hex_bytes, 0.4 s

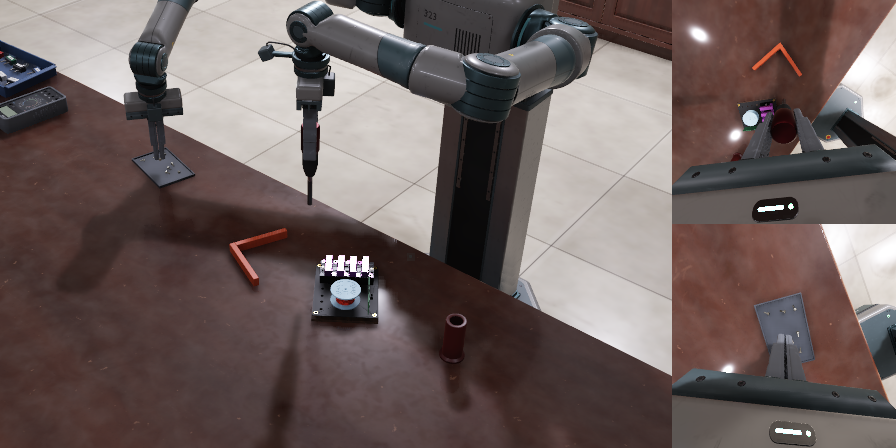R -399 1169 1851, -1 100 9, 97 -1 23, 2. L -29 940 1519, 0 100 0, 3 0 100, 38. Base. Camera 1217, 1 60 80, 100 -2 0

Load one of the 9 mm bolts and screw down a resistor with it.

490A5B77D78149A754FF0800800800800800800C8E800800800
